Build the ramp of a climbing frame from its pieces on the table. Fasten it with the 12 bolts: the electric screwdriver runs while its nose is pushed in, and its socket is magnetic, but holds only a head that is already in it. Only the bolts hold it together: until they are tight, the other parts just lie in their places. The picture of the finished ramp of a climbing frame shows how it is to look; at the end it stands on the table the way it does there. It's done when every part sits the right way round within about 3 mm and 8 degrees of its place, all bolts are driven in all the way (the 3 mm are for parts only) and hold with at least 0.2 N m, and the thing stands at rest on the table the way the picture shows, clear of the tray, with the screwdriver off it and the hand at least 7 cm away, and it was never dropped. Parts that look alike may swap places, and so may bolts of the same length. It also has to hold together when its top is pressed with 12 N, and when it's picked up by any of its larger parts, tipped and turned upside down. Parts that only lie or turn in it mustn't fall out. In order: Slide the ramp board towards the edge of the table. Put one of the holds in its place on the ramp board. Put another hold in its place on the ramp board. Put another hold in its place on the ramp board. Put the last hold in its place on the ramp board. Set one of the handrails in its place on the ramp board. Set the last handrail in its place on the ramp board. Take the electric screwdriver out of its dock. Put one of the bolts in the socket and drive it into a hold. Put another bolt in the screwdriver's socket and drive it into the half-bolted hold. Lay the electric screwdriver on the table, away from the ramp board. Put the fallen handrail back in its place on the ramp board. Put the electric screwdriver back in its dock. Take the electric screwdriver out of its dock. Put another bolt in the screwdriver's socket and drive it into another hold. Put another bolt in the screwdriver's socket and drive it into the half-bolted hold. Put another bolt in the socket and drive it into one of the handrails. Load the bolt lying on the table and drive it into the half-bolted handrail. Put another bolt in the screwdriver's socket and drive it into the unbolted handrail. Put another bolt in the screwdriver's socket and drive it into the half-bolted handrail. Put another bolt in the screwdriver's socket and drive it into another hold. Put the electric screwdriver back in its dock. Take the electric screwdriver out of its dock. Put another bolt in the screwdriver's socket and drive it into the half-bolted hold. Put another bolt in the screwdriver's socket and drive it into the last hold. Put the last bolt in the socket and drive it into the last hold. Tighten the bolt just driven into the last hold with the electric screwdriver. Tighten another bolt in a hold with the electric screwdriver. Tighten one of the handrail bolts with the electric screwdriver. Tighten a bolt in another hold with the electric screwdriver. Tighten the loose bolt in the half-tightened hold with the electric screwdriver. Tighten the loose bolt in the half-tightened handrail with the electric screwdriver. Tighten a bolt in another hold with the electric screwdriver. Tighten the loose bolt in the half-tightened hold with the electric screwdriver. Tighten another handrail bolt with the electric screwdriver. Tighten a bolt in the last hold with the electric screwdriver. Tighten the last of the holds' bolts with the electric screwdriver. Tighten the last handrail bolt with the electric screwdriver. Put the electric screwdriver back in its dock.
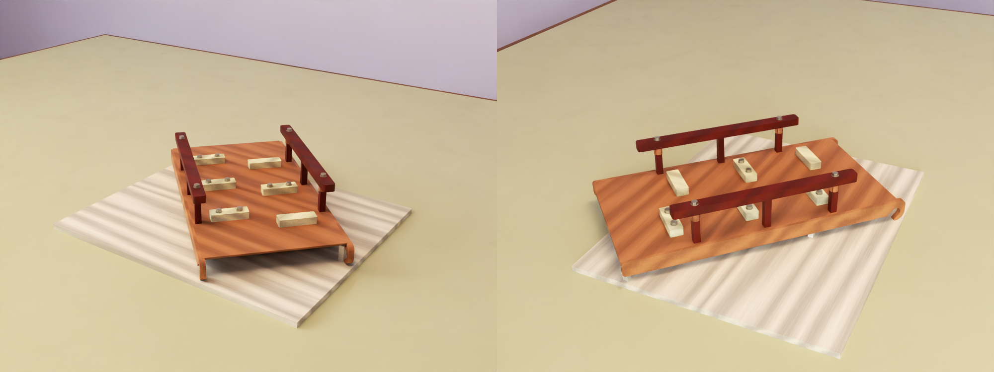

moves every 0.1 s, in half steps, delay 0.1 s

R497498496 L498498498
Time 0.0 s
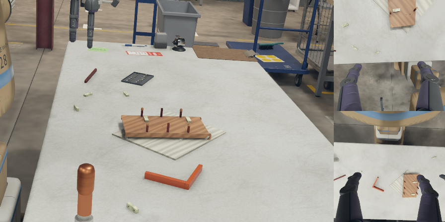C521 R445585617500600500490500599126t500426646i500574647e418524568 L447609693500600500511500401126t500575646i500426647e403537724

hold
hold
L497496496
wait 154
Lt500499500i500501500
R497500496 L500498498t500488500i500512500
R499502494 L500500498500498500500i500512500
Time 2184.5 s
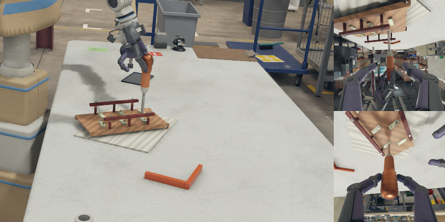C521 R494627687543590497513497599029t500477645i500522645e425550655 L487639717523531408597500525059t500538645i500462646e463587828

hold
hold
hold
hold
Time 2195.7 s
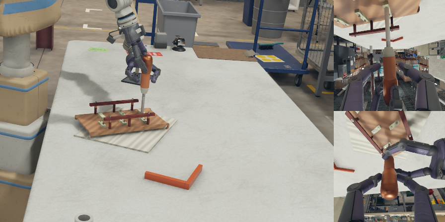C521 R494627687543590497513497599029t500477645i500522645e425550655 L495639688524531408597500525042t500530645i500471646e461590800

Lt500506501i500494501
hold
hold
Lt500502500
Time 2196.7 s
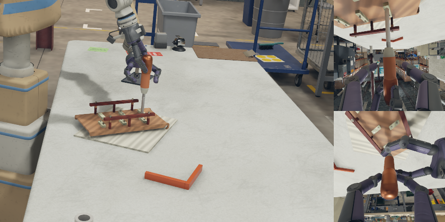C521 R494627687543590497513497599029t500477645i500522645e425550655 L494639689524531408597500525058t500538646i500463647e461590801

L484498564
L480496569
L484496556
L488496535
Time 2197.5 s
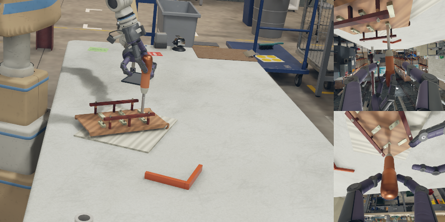C521 R494627687543590497513497599029t500477645i500522645e425550655 L490639705524531408597500525059t500538646i500462647e463588817

L498496500
hold
hold
hold
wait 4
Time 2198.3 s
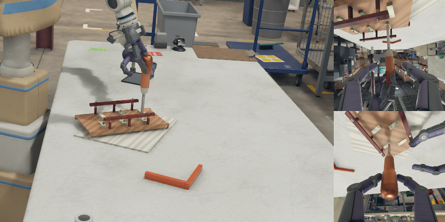C521 R494627687543590497513497599029t500477645i500522645e425550655 L490639705524531408597500525059t500538646i500462647e463588817

hold
hold
hold
hold
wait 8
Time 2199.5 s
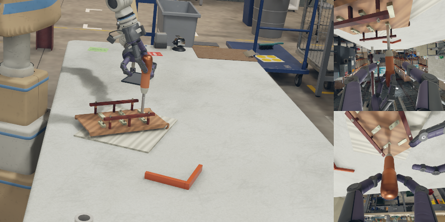C521 R494627687543590497513497599029t500477645i500522645e425550655 L490639705524531408597500525059t500538646i500462647e463588817

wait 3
R498492500
R498466502
R498446502
R496454503
hold
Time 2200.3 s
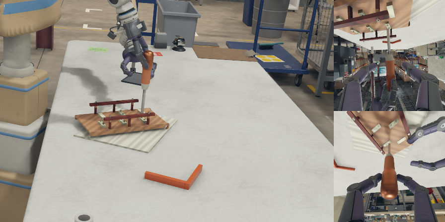C521 R495622687543590497513497599029t500477645i500522645e425547655 L490639705524531408597500525059t500538646i500462647e463588817

hold
hold
R496496501
hold
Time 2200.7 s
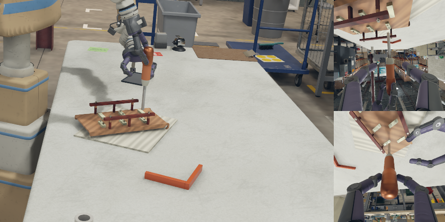C521 R495620687543590497513497599029t500477645i500522645e425546655 L490639705524531408597500525059t500538646i500462647e463588817

hold
hold
hold
hold
hold
hold
hold
hold
hold
hold
hold
Ri500468485
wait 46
R496492501 L498492502
R496486499 L499484504500498500500
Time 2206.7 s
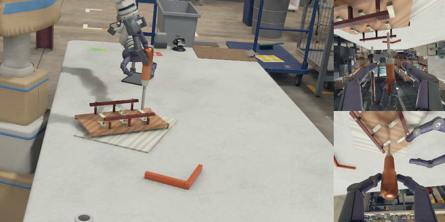C521 R494620687543590497513497599029t500477645i500522645e425546655 L490639705524531408597500525059t500538646i500462647e463588817

R498470498e498480509 L500466508500492500500
R501454494 L500452510500490500500e509474515
R509450482498500498500 L500458508500492500500
R518454468 L499472504500494498500
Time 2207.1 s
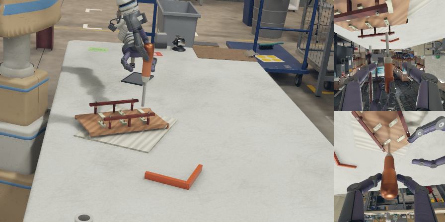C521 R495616687543590497513497599029t500477645i500522645e424542656 L491634707528531409596500529059t500538646i500462647e465585820

R521478459 L496490501
R521492459
R511508473
R504510487
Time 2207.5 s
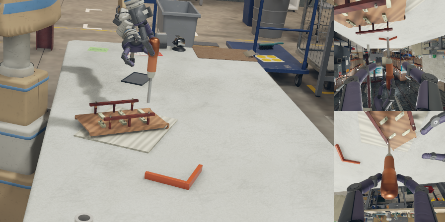C521 R499611680543590496513498599029t500477645i500522645e423540655 L491631707530531410595500532059t500538646i500462647e465583821

R497510496
R496508499
hold
R496500501
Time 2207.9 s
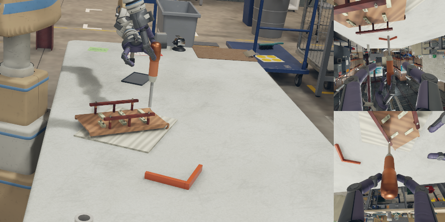C521 R500614678544590496513498599029t500477645i500522645e423542654 L491631707530531410595500532059t500538646i500462647e465583821

hold
hold
hold
hold
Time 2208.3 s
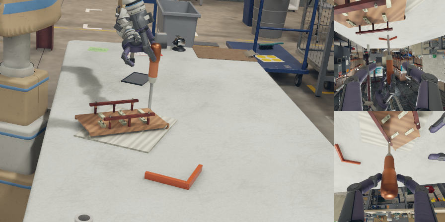C521 R500614677544590496514498599029t500477645i500522645e423542654 L491631707530531410595500532059t500538646i500462647e465584821

hold
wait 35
R496494499502500500500
R495494495504500499500
R494496481512500498500
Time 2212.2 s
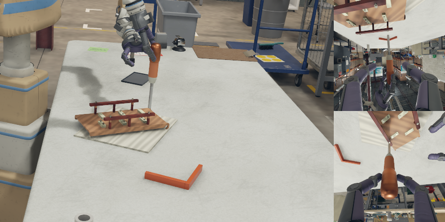C521 R500614677544590496514498599029t500477645i500522645e423542654 L491631707530531410595500532059t500538646i500462647e465584821

R493500465522500496500
R491504453528500497500
R488506449532500496500
R489508453532500496500
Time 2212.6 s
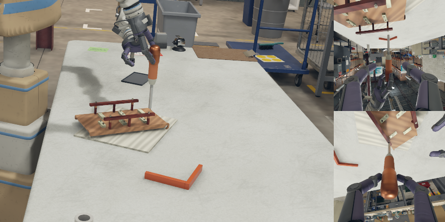C521 R499615672545589508513485598029t500477645i500522645e419545643 L491631707530531410595500532059t500538646i500462647e465584821

R489508455528500495500
R494506471520500496500t500523490
R495502483512500498500
hold
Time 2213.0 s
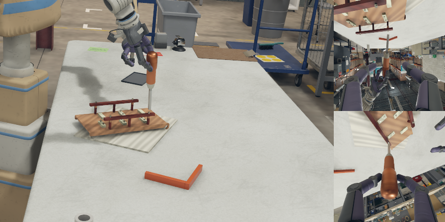C521 R498617664548585523513467594029t500477645i500522645e412551632 L491631707530531410595500532059t500538646i500462647e465584821

R496496501
hold
hold
hold
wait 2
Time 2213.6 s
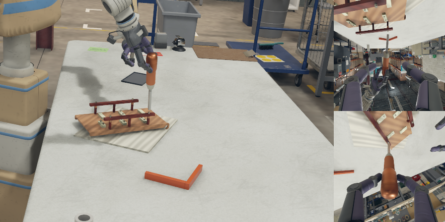C521 R498618662548584526513464593029t500477645i500522645e411552631 L491631707530531410595500532059t500538646i500462647e465584821

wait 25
R496498503
R497502505
R497506505
R497508505
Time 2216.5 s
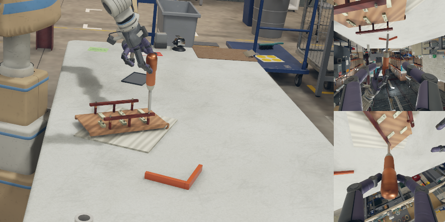C521 R498619663548584526513464593029t500477645i500522645e411552631 L491631707530531410595500532059t500538646i500462647e465584821

R496506503
R496504503
hold
R496500503
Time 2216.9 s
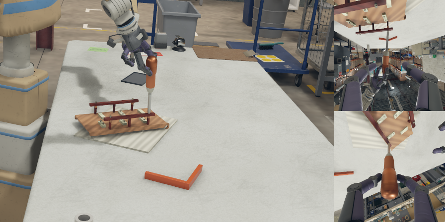C521 R498620663548584526513464593029t500477645i500522645e411554631 L491631707530531410595500532059t500538646i500462647e465584821

R497496515492500501500
R499490529482500503500
R502488542474500505500
R505488548472500503500
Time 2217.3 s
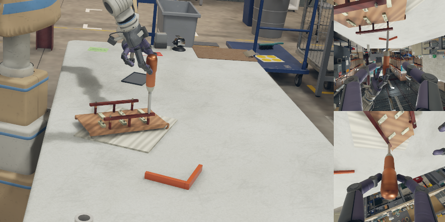C521 R498620665547585521513469594029t500477645i500522645e413552634 L491631707530531410595500532059t500538646i500462647e465584821

R503490550470500504500
R503494548470500504500t500523491
R502496542474500503500
R500496533482500501500
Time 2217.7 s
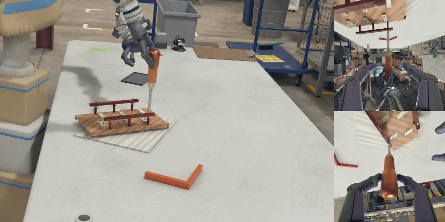C521 R500618674545589504513489598029t500477645i500522645e421547646 L491631707530531410595500532059t500538646i500462647e465584821

R497498519490500502500
R497504505 L498496500
R496506499
R496508499
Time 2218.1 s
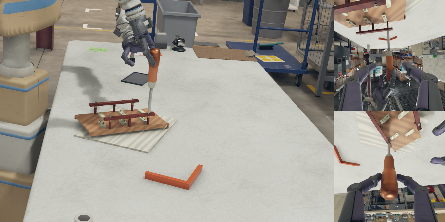C521 R500619678544590496513498599029t500477645i500522645e424546653 L491630707530531410595500532059t500538646i500462647e465584821

R498506498500500500500
hold
R496504501
hold
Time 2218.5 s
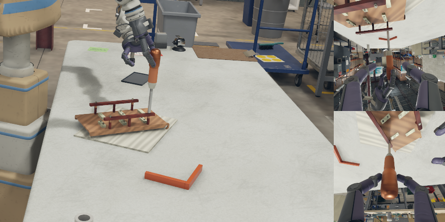C521 R500619678544590496513498599029t500477645i500522645e424546653 L491631707530531410595500532059t500538646i500462647e465583821

R496500501
R496496499
R496496499
R496498501
